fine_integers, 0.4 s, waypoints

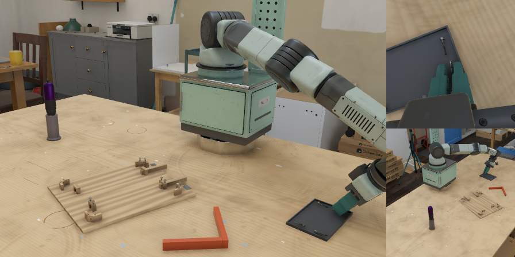R 228 450 21, -17 -55 -82, -96 30 0, 10. Camera 1094 614 485, -78 -53 -33, -57 82 2
22759,44971,2087,15462,-20970,4908,1032

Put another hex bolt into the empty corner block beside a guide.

22749,44963,1987,15469,-20976,4913,32
